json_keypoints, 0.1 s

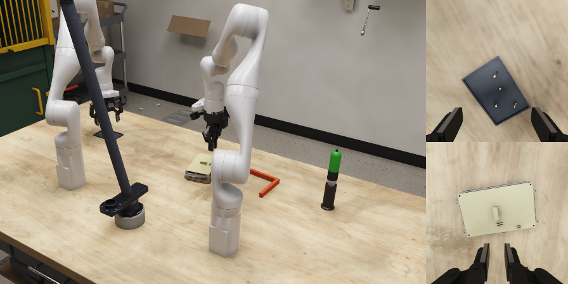R 413 -66 135, 0 1 -100, 100 7 0, 20. L 441 512 72, 0 0 -100, -87 50 0, 85. Camera -912 -861 917, 77 46 -45, 52 -85 2
{"right": {"points": [412.6, -66.4, 255.0, 392.9, -66.9, 134.9, 433.0, -64.1, 135.0]}, "left": {"points": [441.5, 512.6, 192.3, 395.8, 538.8, 72.4, 486.7, 486.1, 72.3]}}

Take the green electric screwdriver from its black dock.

{"right": {"points": [416.6, -109.5, 272.3, 377.7, -102.5, 152.5, 454.2, -114.9, 152.0]}, "left": {"points": [441.6, 512.5, 192.5, 395.9, 538.7, 72.5, 486.8, 486.1, 72.4]}}
